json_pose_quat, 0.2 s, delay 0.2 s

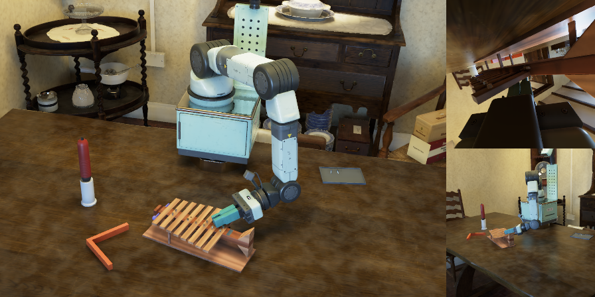R 442 95 75, 56 -78 -28, 82 57 6, 6. Camera 1684 339 1072, -84 -16 -51, -21 98 4
{"arm": {"position": [0.442, 0.095, 0.075], "rotation": [0.543, 0.386, 0.700, -0.257], "gripper": 0.006}}

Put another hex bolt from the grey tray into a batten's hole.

{"arm": {"position": [0.442, 0.096, 0.073], "rotation": [0.541, 0.387, 0.701, -0.256], "gripper": 0.000}}
